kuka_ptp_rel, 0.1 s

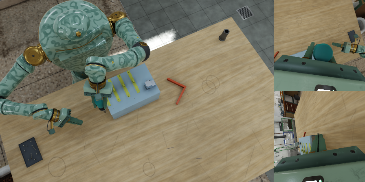R joints 77 69 -53 128 101 -57 -101, 529 -173 183, 48 66 -58, 7 -69 -72, 2. L joints 129 5 -60 73 133 -133 89, 560 -29 417, 41 -23 -88, -50 -86 -1, 34. Torso joints 177. Base. Camera 864 8 1384, -29 13 -95, 43 90 0

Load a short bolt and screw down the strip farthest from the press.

R: PTP_REL {A1 -0.09, A2 -1.70, A3 0.30, A4 0.53, A5 -2.98, A6 0.60, A7 -3.27}
R: GRIP(0.5)
L: GRIP(0.0)
